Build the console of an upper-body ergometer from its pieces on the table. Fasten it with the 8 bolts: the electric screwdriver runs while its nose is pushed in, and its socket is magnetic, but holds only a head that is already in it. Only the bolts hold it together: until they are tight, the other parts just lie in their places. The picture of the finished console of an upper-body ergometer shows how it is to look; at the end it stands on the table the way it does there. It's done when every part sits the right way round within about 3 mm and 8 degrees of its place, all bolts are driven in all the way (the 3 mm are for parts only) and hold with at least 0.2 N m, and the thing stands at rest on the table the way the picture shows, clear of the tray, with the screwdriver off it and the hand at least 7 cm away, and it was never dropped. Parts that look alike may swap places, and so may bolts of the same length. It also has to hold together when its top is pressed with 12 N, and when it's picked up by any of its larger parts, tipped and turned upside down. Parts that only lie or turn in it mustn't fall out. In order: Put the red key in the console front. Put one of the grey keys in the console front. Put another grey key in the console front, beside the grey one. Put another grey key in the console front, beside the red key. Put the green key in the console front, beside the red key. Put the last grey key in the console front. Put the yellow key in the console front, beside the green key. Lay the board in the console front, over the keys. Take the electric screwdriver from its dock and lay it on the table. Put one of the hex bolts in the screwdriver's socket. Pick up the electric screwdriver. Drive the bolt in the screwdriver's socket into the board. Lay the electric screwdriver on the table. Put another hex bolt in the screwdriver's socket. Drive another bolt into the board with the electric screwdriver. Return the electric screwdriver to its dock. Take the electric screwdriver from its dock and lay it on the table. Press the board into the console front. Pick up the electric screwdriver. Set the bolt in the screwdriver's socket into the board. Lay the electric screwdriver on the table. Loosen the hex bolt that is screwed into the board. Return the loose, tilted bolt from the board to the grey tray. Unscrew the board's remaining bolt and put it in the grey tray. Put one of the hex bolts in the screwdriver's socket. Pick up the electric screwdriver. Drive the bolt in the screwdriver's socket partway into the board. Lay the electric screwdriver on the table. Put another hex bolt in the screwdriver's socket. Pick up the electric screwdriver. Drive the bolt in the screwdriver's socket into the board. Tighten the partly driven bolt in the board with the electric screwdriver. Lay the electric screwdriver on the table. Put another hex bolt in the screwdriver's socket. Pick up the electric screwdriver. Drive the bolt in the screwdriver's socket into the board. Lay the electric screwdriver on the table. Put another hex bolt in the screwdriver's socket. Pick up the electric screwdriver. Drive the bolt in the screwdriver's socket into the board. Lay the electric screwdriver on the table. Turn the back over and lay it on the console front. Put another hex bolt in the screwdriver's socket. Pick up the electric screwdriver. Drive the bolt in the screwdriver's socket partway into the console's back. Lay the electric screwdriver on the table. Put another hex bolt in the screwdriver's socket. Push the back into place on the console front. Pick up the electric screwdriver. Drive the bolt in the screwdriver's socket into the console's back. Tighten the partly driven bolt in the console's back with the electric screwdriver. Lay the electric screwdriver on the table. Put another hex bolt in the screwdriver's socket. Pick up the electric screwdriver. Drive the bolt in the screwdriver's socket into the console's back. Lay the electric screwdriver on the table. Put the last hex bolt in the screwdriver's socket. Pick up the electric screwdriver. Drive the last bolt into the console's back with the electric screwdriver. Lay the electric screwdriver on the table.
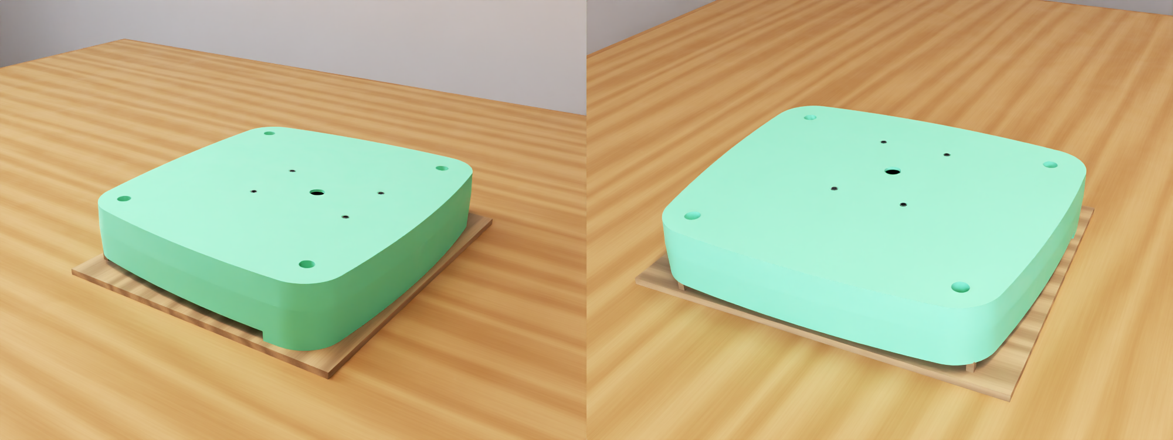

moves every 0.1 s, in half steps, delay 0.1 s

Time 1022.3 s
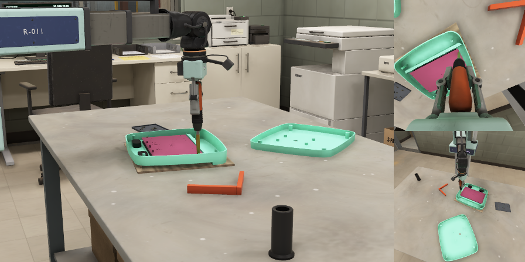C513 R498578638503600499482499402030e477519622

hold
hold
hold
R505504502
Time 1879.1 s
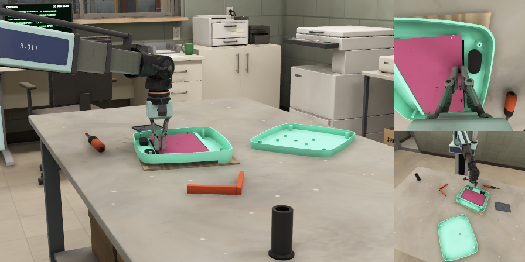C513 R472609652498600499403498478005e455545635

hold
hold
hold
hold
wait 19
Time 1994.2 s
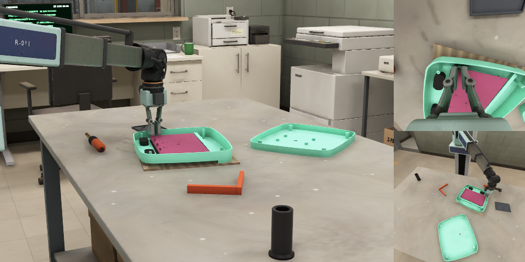C513 R462608697501600502590499543008e451545676

R501502502
R500502500500506500503
R500502500500500500503
R500502500500500500497
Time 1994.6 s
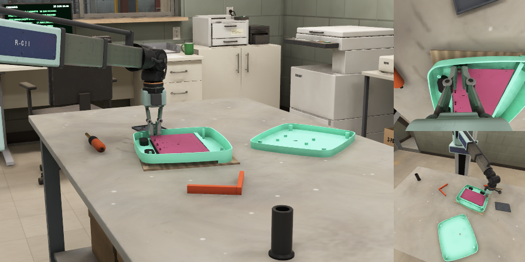C513 R462609697501600501596499529010e451545676

hold
hold
hold
hold
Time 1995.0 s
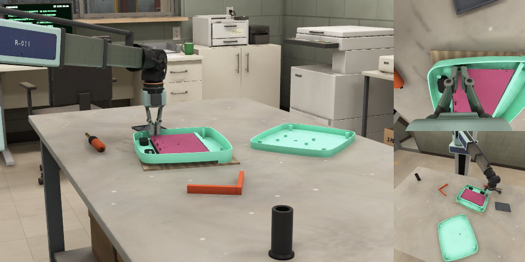C513 R462609697501600501596499529005e451545676

R500500500500500500497
hold
hold
hold
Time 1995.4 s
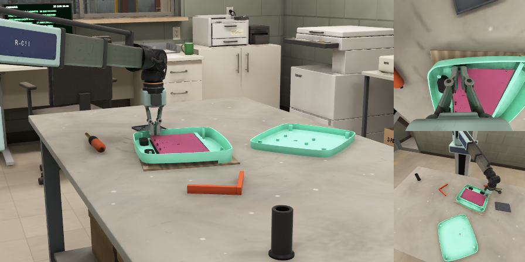C513 R462609697501600501596499529005e451545676

hold
hold
hold
hold
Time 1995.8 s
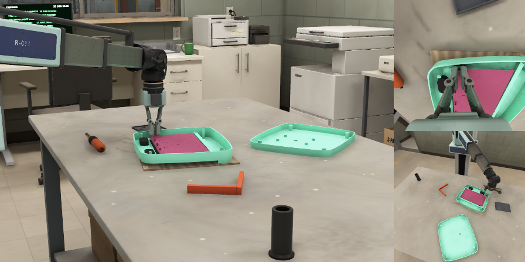C513 R462609697501600501596499529005e451545676

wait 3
R500502500500490500500
R500502500500456500500
R500502500500418500500
R500502500498392501500
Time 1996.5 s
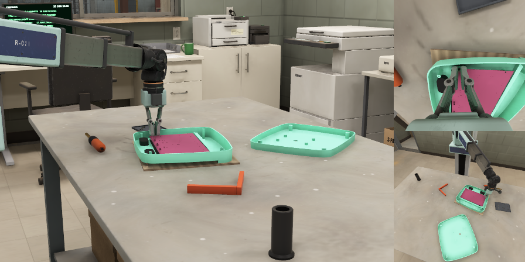C513 R462609697501600502593499536005e451545676

R500502500498384501500
R500502500498382501500
R500502500498380501500
R500502500498380501500
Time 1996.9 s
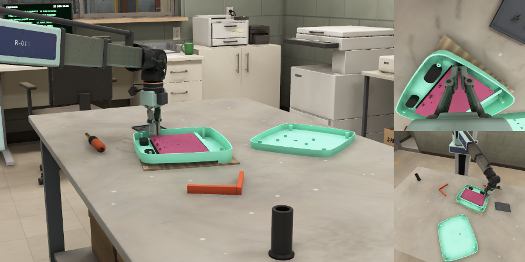C513 R462609696500600502551499586005e451545676

R500502500498380501500
R500502500498380501500
R500502500498380501500
R500502500498380501500
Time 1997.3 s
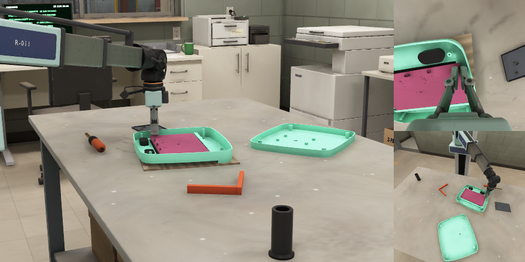C513 R462609695499600501491499600005e451545676

R500502500498380501500
R500502500498380501500
R500502500498380501500
R500502500498380501500
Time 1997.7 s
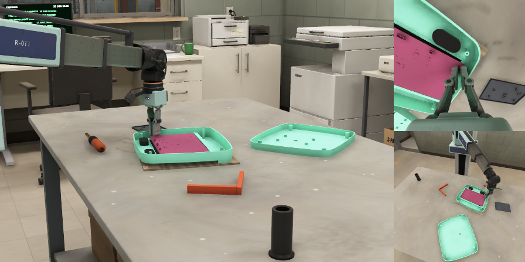C513 R464609695498600500422499562005e451545676

R500502500498380501500
R500502500498380501500
R500502500498380501500
R500502500498380501500
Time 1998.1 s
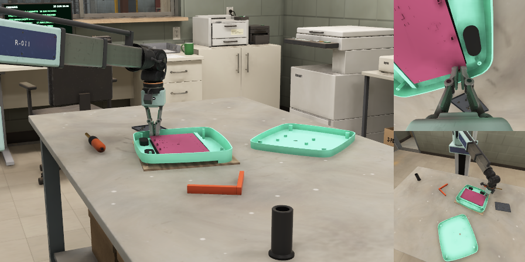C513 R464609696499600499400499495005e451545676

R502502499497380499500
R502502499496380500500
R502502499497380499500
R500502500498380501500
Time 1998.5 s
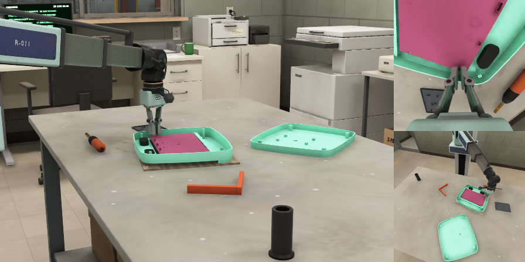C513 R465609697500600499428499431005e451545676

R500502500498380501500
R500502500498380501500
R500502500497380499500
R501502497497380499500
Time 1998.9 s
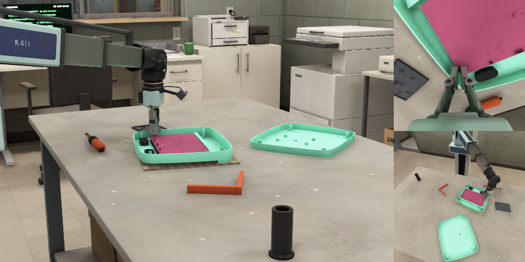C513 R464609697500600499482499402005e451545676

R501502497498388501500
R501502497498424501500
R501502497498462501500
hold
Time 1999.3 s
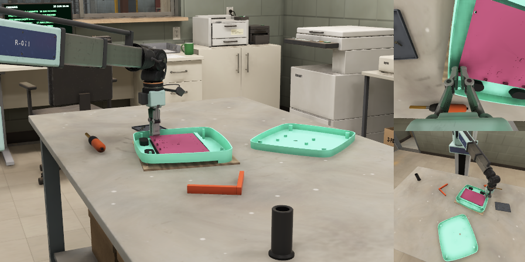C513 R463609698501600500553499415005e451545676

hold
R499502498500500500500
hold
hold
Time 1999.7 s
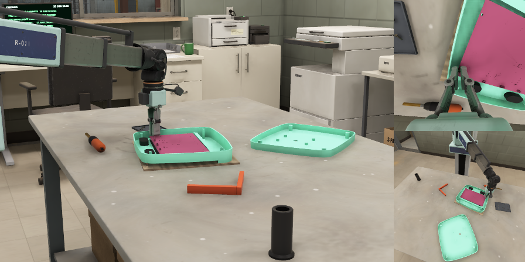C513 R463609698501600500558499418005e451545676

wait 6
R499502498498502501503
hold
hold
R502502499500500500500
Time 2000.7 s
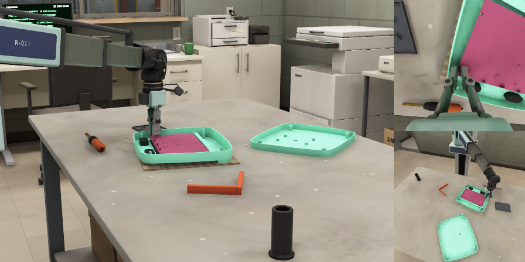C513 R463609698501600499557499418008e451545676

hold
R502500499
R500498500500518500500
R501498502500556500500
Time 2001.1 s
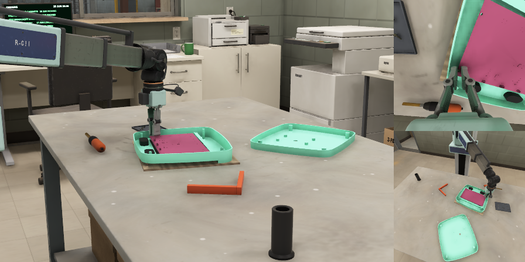C513 R463609697501600500558499418008e451545676

R501498502502592499500
R500500500501612497500
R498500501501618497500
R500500500502620499500
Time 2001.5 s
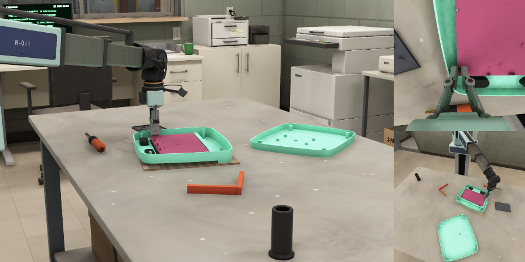C513 R464608697501600499517499402008e451545676

R500500500502620499500
R500500500502620499500
R500500500502620499500
R501500502502620499500
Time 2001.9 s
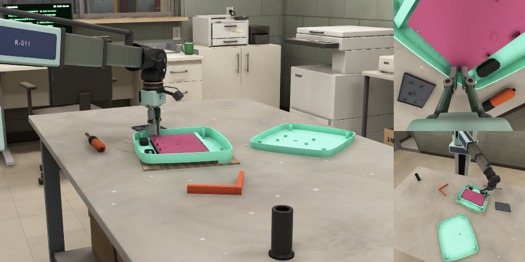C513 R465608697500600498448499414008e451545676

R500500500502620499500
R500500500500620500500
R500500500500620500500
R500500500502620499500
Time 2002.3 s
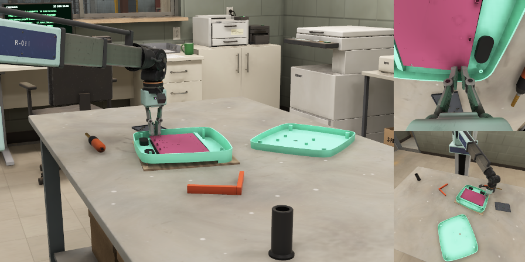C513 R465608696499600499405499470008e451545676

R500500500502620499500
R500500500502620499500
R500500500502620499500
R500500500502620499500
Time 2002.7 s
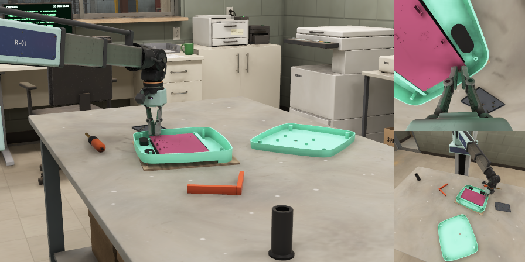C513 R464608695498600499408499540008e451545676

R500500500502620499500
R500500500502620499500
R500500500502620499500
R500500500502620499500
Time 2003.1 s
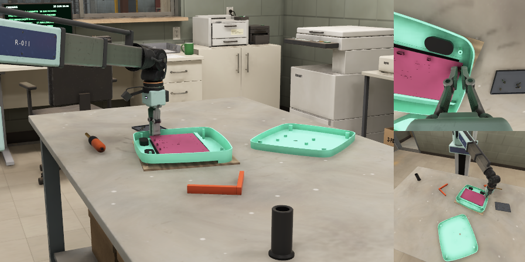C513 R463608695498600501457499590008e451545676

R500500500502618499500
R500500500502618499500
R500500500502620499500
R500500500502620499500
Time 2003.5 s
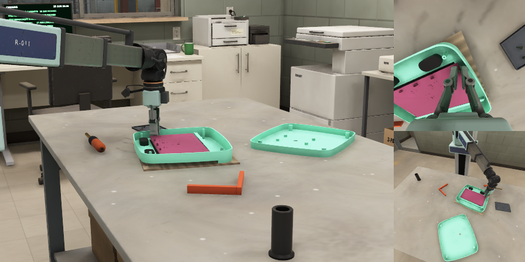C513 R462608695499600502527499596008e451545676

R500500500502620499500
R500500500502620499500
R500500500500602500500
R500502500500564500500
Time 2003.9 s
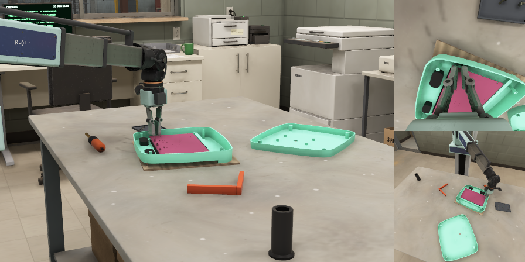C513 R462608696500600502578499562008e451545676

hold
R500502500500508500500
R500502500500502500503
R500502500500500500503
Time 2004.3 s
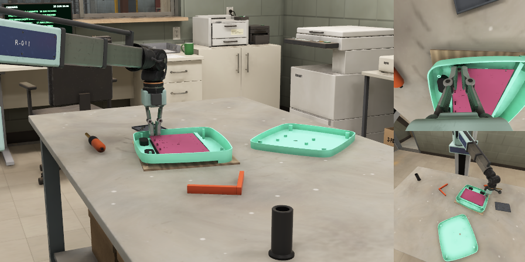C513 R462609697501600501596499529008e451545676

R500502500500500500503
R500500500500500500496
hold
hold
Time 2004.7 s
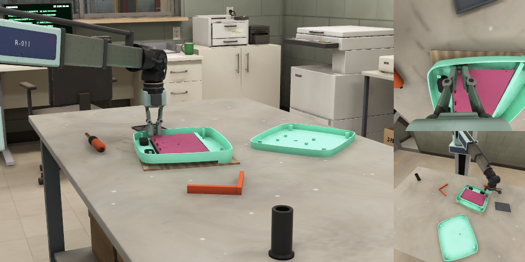C513 R462609697501600501596499529011e451545676

hold
R500500500500500500497
hold
hold
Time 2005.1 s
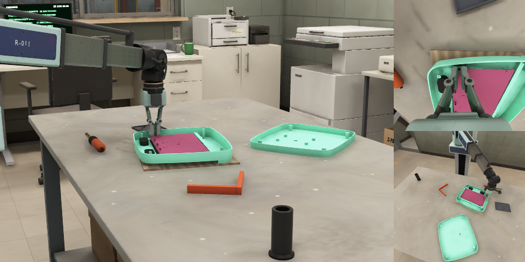C513 R462609697501600501596499529005e451545676

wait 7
R500500500500496500500
R500500500500468500500
R500500500500428500500
R500500500500398500500
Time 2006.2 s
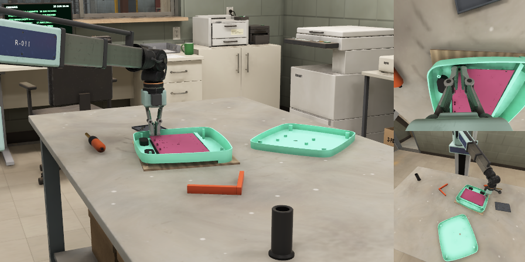C513 R462609697501600501594499534005e451545676

R500500500498384501500
R500500500498382501500
R500500500498380501500
R500500500498380501500
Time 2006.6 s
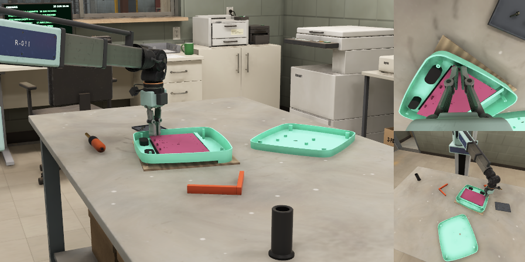C513 R462609696500600502555499583005e451545676

R500500500498380501500
R500500500498380501500
R500500500498380501500
R499500498498380501500
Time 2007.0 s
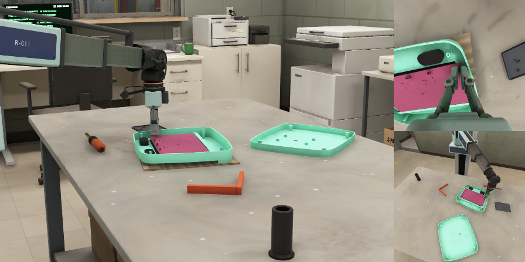C513 R463609695499600501487498599005e451545676

R499500498498380501500
R499498498498380501500
R499498498496380501500
R499498498496380501500
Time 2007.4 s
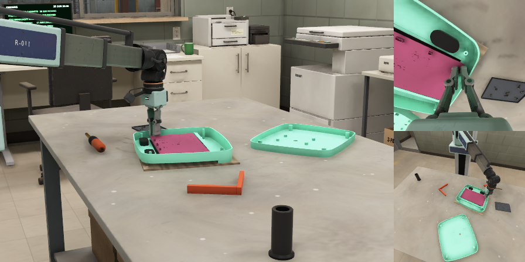C513 R464609695498600501425498566005e451545676

R499500498498380501500
R499498498498380501500
R499498498498382501500
R501500497498382501500
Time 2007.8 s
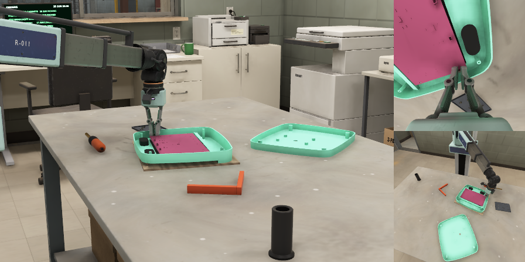C513 R464609696498600499400498509005e451545676

R501500497498380501500
R501500497497380499500
R501500497497380499500
R501500497497380499500
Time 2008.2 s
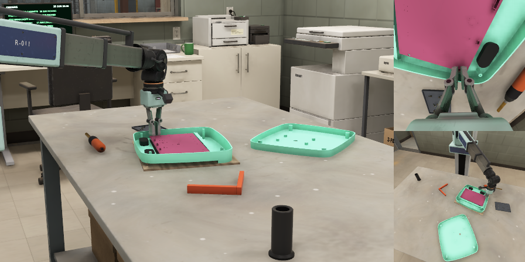C513 R465609697499600499424499435005e451545676

R501500497497380499500
R501500497497380499500
R502500499497380499500
R502500499496380500500
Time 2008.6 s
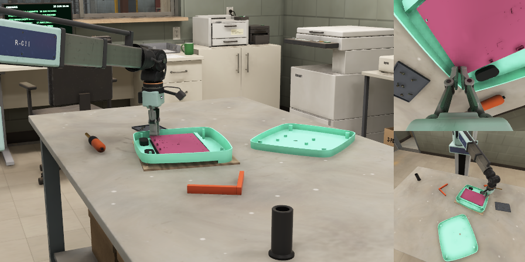C513 R464609697501600499486499401005e451545676

R502500499498382501500
R502500499498412501500
hold
R502500499499482498500
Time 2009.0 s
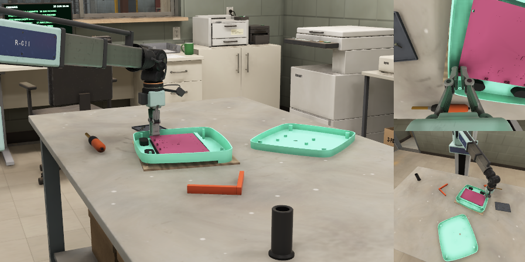C513 R463609698501600500546499411005e451545676

hold
hold
hold
hold
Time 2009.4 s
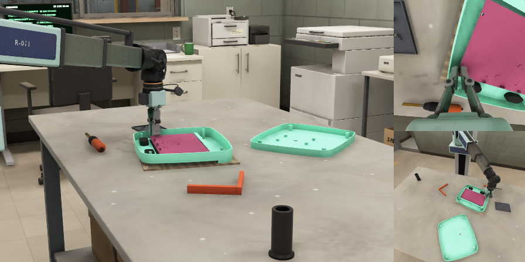C513 R463609698502600500558499418005e451545676

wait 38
R502500499500502500503
hold
hold
hold
hold
R500498500
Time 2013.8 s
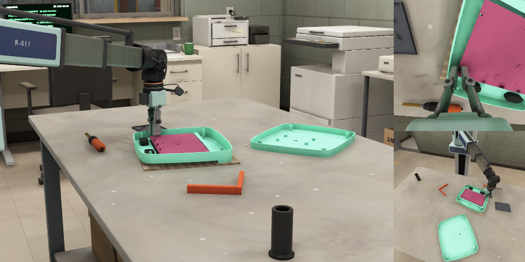C513 R464609698502600500557499418008e451545676

R501496502500506500500
R501496502500540500500
R500498500500578500500
R498500501502606499500
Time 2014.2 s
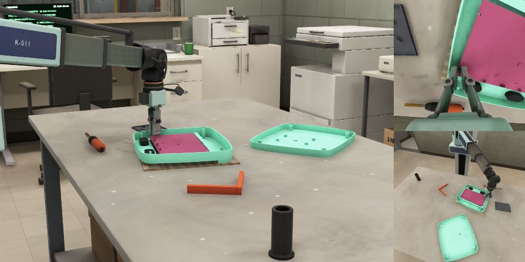C513 R464608698502600500552499415008e451545676

R498500501502616499500
R498500501502618499500
R500502500502620499500
R500500500500620500500
